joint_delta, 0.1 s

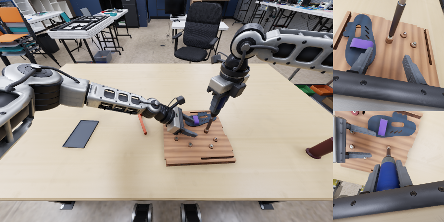R joints 98 47 -94 109 -85 89 32, 422 -181 947, 2 1 -100, 50 -86 0, 32. L joints 85 16 -120 88 -25 13 102, 421 -114 816, 0 -82 -57, -100 0 1, 64. Torso joints 371. Base. Head 0 47. Camera 120 0 1244, 68 0 -73, 0 -100 0

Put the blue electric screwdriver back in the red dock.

R514502511501516517500490 L499500501500500500499500 B500500500
